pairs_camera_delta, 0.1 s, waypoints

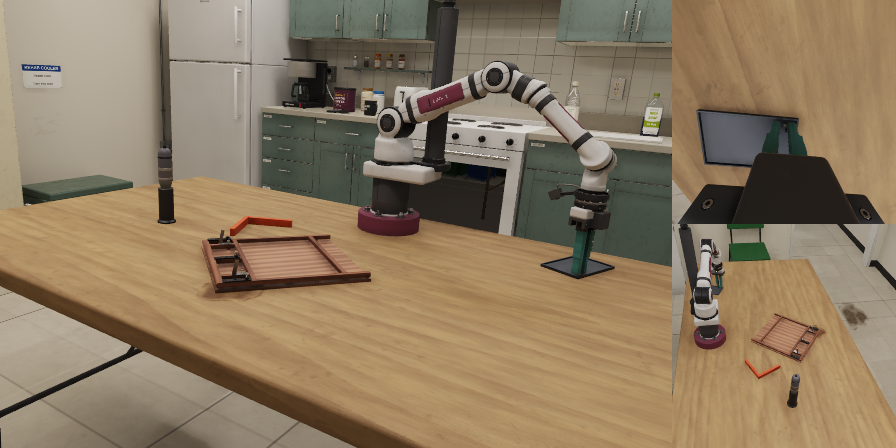R 537 97 1221, -5 97 26, -82 11 -57, 12. Camera 406, 5 -96 -26

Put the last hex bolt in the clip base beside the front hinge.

position x=+0 y=+2 z=+1 rotation rx=+0.4 ry=-0.2 rz=+0.1
